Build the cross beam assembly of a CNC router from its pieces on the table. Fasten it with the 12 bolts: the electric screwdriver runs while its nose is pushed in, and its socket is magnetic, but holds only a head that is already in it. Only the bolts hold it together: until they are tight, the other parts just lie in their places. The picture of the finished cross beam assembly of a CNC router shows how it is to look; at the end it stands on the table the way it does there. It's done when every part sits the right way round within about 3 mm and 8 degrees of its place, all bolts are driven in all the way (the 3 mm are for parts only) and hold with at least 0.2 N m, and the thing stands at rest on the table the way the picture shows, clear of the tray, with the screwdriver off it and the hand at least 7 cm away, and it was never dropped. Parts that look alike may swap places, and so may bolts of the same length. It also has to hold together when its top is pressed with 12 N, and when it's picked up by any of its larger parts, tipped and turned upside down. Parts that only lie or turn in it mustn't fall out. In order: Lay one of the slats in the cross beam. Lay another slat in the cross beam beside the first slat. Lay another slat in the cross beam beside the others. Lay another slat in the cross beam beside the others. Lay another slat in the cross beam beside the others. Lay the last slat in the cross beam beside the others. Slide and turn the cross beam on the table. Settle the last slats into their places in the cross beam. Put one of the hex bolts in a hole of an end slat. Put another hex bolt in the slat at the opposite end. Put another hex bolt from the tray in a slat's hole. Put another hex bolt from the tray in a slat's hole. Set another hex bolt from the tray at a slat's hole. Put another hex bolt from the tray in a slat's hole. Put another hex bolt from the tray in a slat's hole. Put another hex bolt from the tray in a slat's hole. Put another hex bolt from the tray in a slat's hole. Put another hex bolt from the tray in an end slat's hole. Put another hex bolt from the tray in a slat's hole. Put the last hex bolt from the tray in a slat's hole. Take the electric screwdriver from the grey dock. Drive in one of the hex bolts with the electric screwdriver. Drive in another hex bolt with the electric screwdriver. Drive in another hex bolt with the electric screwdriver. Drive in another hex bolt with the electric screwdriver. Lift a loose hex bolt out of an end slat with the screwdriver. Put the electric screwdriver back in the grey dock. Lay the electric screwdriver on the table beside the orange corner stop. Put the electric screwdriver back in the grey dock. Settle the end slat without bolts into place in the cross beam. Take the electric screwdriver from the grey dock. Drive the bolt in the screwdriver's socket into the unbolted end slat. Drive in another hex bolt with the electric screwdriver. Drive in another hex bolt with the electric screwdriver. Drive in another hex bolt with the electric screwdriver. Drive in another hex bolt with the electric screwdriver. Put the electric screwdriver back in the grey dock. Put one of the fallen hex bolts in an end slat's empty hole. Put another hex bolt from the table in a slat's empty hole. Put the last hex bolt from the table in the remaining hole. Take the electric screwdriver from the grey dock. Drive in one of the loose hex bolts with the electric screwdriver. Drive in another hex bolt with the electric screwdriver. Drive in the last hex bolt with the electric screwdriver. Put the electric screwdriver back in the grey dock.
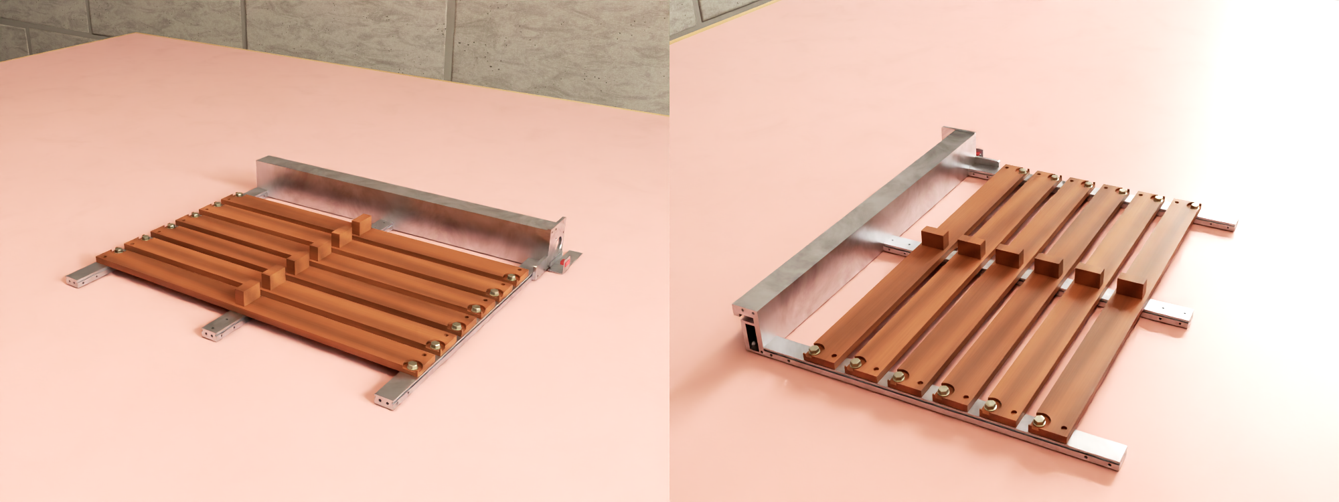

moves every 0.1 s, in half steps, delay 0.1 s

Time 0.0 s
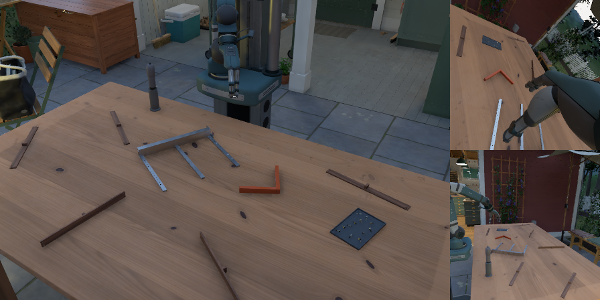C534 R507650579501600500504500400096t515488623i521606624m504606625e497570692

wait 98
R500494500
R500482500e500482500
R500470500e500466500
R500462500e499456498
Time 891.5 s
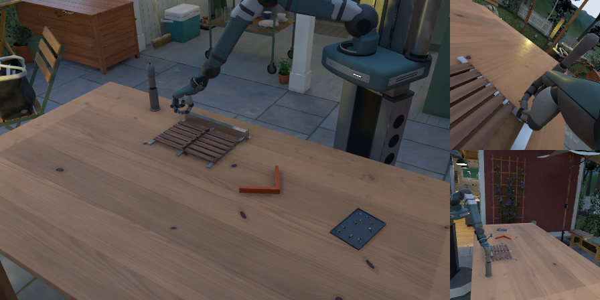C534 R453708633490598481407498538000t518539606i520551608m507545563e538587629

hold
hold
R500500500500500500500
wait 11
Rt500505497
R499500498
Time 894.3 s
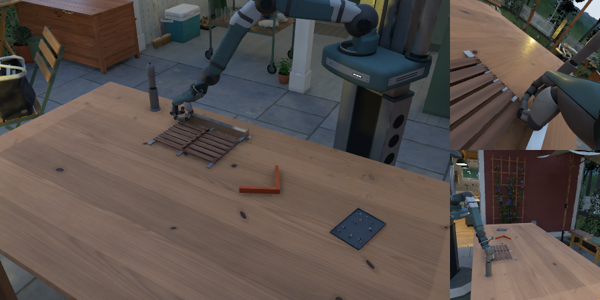C534 R453713630491598481407498536000t518539606i520551608m507545563e536591627

hold
hold
R502500499
hold
R502498499
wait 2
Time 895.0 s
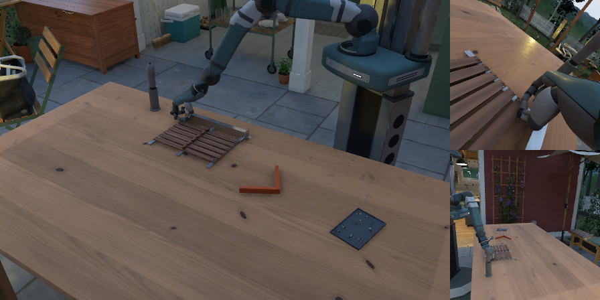C534 R453713629491598481407498536000t518539606i520551608m507545563e537591627

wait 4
R499500503
hold
R500500500
hold
hold
hold
Rt500502499i500497499
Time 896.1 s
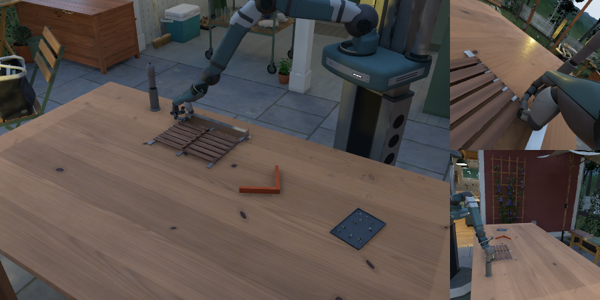C534 R453713630491598481407498536000t518539606i520551608m507545563e537591627

Rt501500500i500499500
Rt500498500i500502500
Rt500495501i500505500
Rt500495500i500506500m500500501
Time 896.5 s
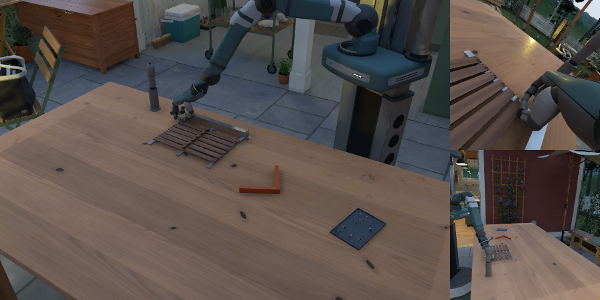C534 R453713630491598481407498536000t518538606i519552608m507545563e537591627

Rt500499500i499506500m500499505
Rm500500506
Rm500500506
Rm500500506
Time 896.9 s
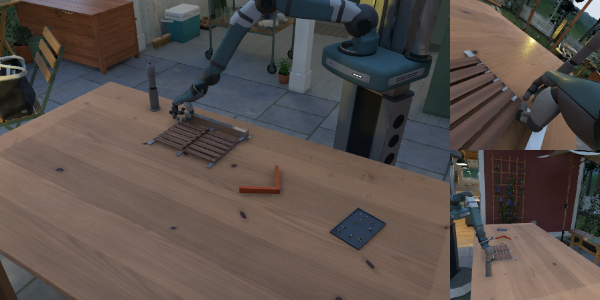C534 R453713630491598481407498536001t518535606i518558608m507544568e537591627

Rm500499504
Rm500499503
hold
Rm500500502
R500504500
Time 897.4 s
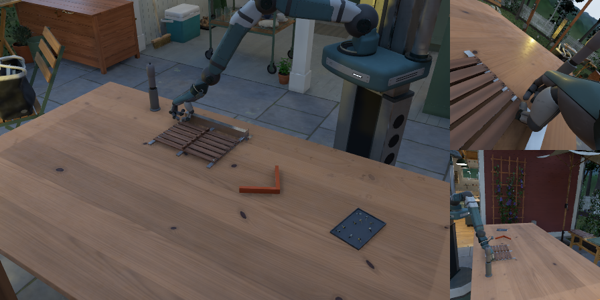C534 R453713630491598481407498536001t518536606i518559608m507543573e537591627

R500506500
R500506500
R501504502
hold
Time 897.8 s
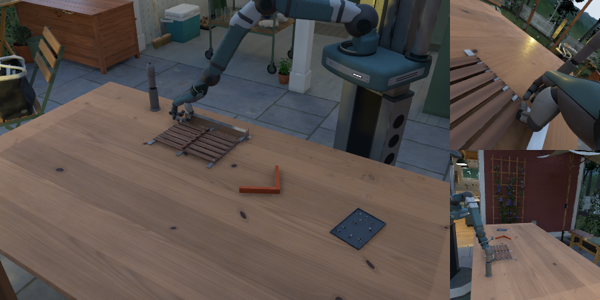C534 R453714630491598481407498536001t518536606i518559608m507544575e536591627

hold
hold
Rt500499501
hold
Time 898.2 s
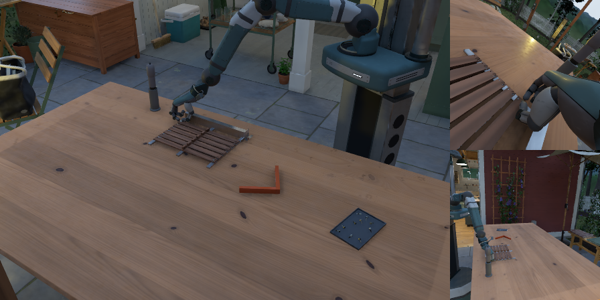C534 R453714630491598481407498536000t518536606i518559608m507544575e536592628

Rt499499501
hold
R500496500
R500488500t500498501
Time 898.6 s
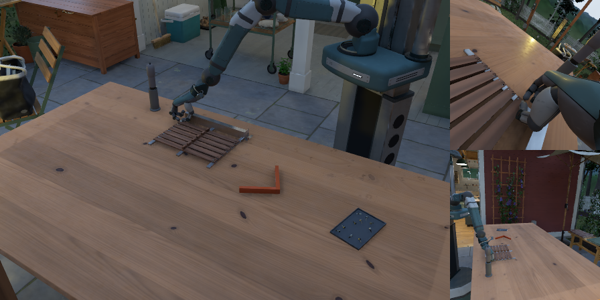C534 R453714630491598481407498536000t517536606i518559608m507544575e536592628

R498486496t500499500
R496488493t500501500i500499500
R495492487500498500500t500505500i500495500
R492496481500496500500
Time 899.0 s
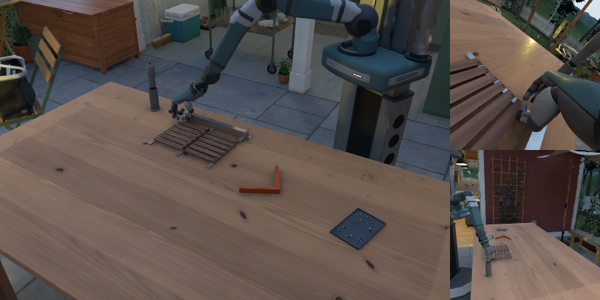C534 R452711629491598481406498535001t517535607i518558608m507544575e537590627

R491500480500496500500i501495500
R492506481t500503500i500496500
R494508489500498500500t500503500
R498508496t500499499i500499499
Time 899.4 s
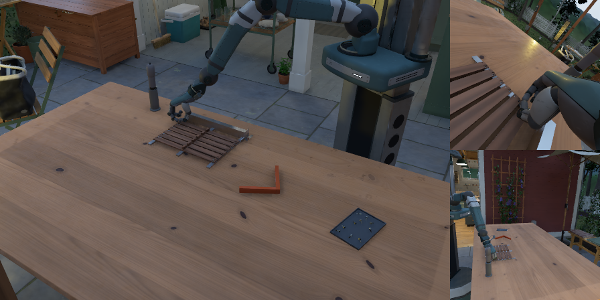C534 R451712625491598481406498533000t517540607i519553609m507544575e536591625

R500506500t501502498i501497498m500500498
R502506504m500500497
R503504505m500500497
R504502507500502500500t500502499m500500497
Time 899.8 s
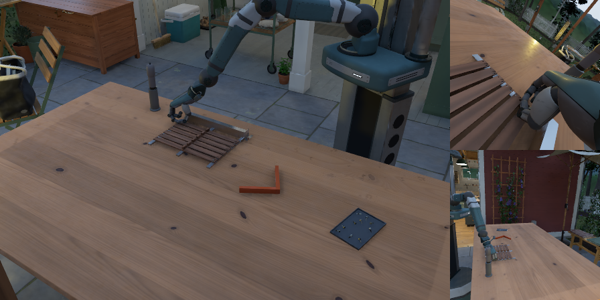C534 R451713625491598481406498533000t518540606i520551608m507544572e536592625

R504500507
R503498505
R503498505m500500499
R504498507500502500500
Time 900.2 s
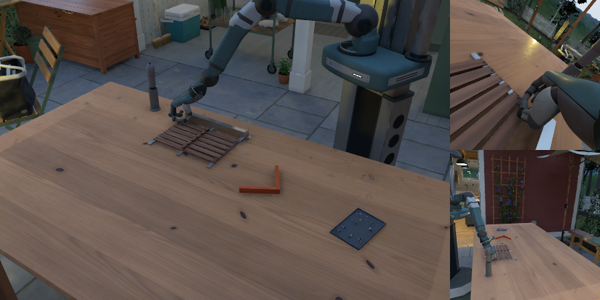C534 R452713627491598481406498534000t518540606i520551608m507544570e536592626

R504498507
R504498507
R502494504
R501488502
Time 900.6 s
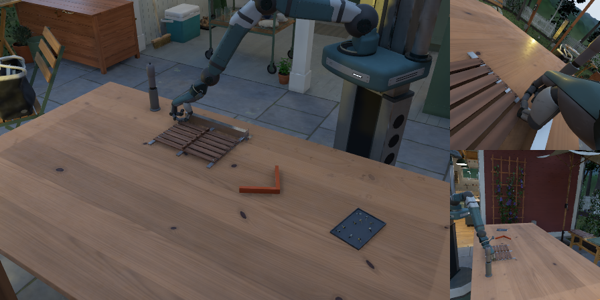C534 R452712628491598481406498535000t518540606i520551608m507544569e536591627

R502484512500502500500
R503480530500506500500
R504486529500506500500
R504494516
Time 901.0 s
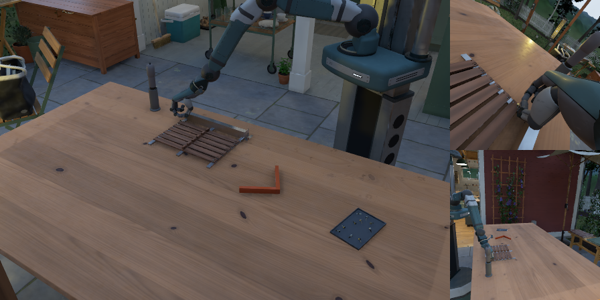C534 R453709632490598481407498537000t518540606i520551608m507544569e537588628

hold
hold
hold
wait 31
R499488498t500501499i500499499
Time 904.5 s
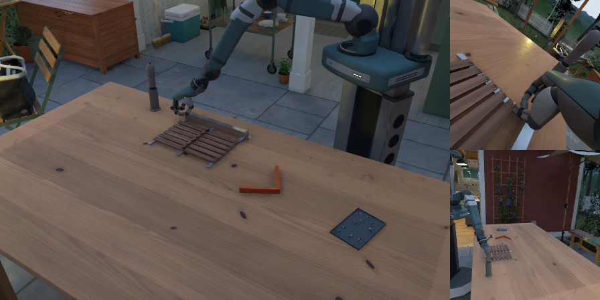C534 R453709633490598481407498537000t518540606i520551608m507544569e537587629

R499466498t500498500i499503500m500500502
R502452483502496499500t500494501i499508500m499500504
R503450455502490499500t500493502i499509500m499500502
R503462426502484499500t500495500m500500502
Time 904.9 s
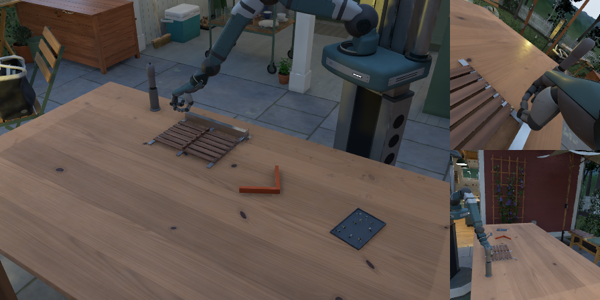C534 R453701630491598482406498535000t517537607i519557608m506544572e539580627

R503480408502480499500m500500502
R509494398502480499500
R514498395503478501500
R518498395503478501500
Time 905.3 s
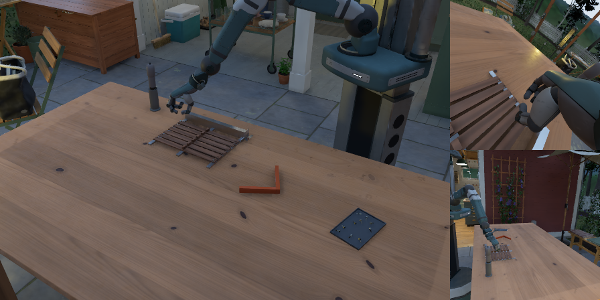C534 R454697613493598482403498523004t517533606i518561608m506543574e540577619

R523498395502478499500
R527500394502478499500
R530500395502478499500
R532500399504476500500
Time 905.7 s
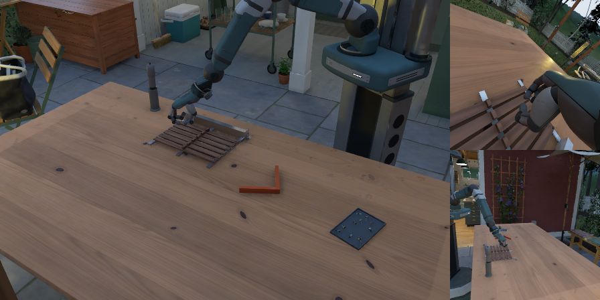C534 R459697591496599484400497507004t517533606i518561608m506544574e542575608

R534500398504476500500
R538500398503478501500
R543500399503478501500
R549500401503476501500
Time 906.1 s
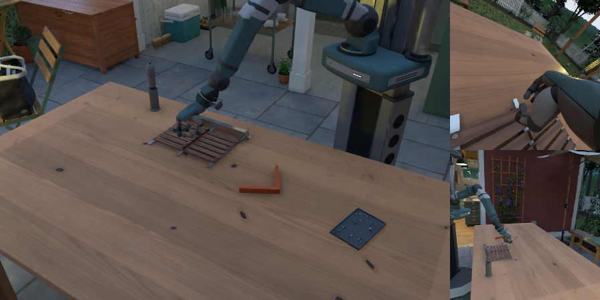C534 R467697570498599486401497489004t517533606i518561608m506544574e544574597

R553502404503476501500
R555500404503476501500
R560498404503476501500
R563498407503476501500
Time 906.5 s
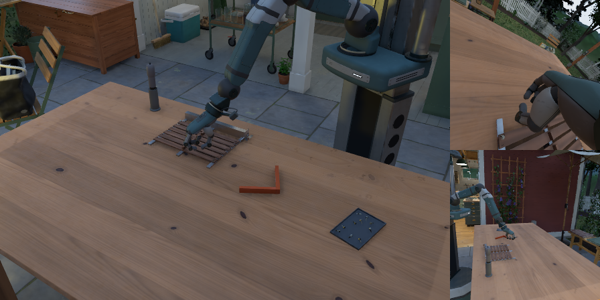C534 R478697549500599489404497471004t517533606i518561608m506544574e549573587

R564500409503476501500
R566500412503476501500
R570498415503474501500
R573500420504474503500
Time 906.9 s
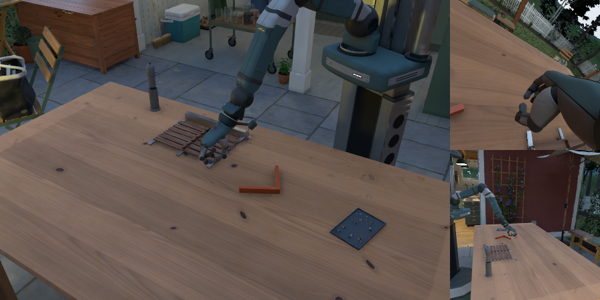C534 R491697530501600492411497454004t517533606i518561608m506544574e555572577

R573502424504476503500
R576504425503476501500
R580502430503476501500
R585502434503476501500
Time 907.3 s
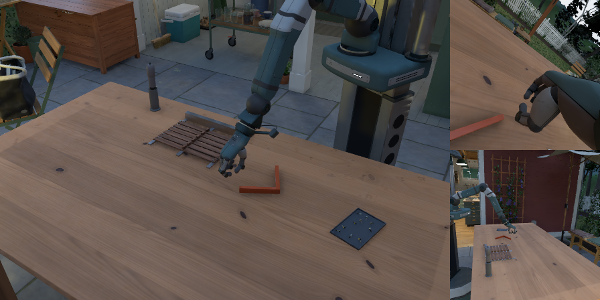C534 R507697514500600495422497438004t517533606i518561608m506544574e562571568

R586500436503476501500
R588500436504476503500
R592500439502474504500
R594500443501476502500
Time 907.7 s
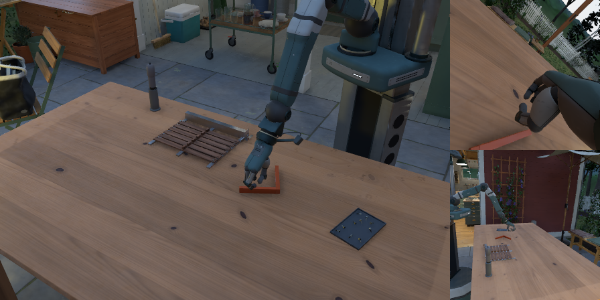C534 R525698500499600497434498425004t517533606i518561608m506544574e570570560

R594498447503476501500
R597496452503476501500
R601496455501476502500
R603498460501476502500
